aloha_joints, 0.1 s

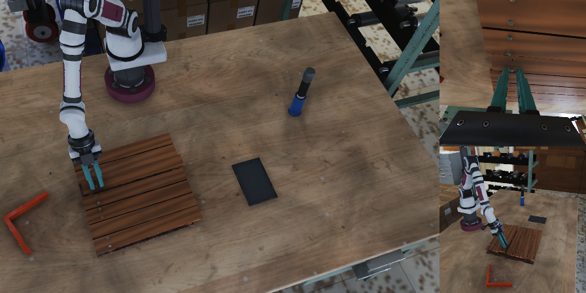R joints 34 34 120 64 18 -107, 382 -182 58, 40 3 -91, -5 100 1, 14. Camera 1003 -117 1210, -47 24 -85, 32 94 8
[0.587, 0.601, 2.102, 1.116, 0.314, -1.861, 0.18]

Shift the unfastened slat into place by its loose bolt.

[0.568, 0.600, 2.061, 0.805, 0.331, -1.541, 0.18]
